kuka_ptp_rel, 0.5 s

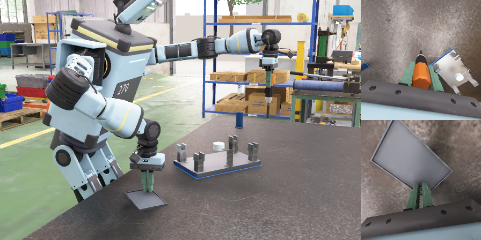R joints 104 74 -120 125 -117 61 144, 324 -353 19, 0 -1 -100, -100 -9 0, 8. L joints 118 17 -80 34 -96 101 8, 676 263 309, 1 0 -100, -15 -99 0, 30. Torso joints 444. Base. Camera 789 -1570 558, -27 94 -22, 96 28 0

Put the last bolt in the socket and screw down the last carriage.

R: PTP_REL {A1 0.86, A2 2.84, A3 -1.40, A4 -1.22, A5 0.76, A6 -1.38, A7 -4.08}
R: GRIP(6.6)
L: PTP_REL {A1 -0.23, A2 -0.25, A3 -0.08, A4 -0.54, A5 -0.03, A6 -0.17, A7 -0.28}
L: GRIP(0.0)
SET_torso({t1 1.1})
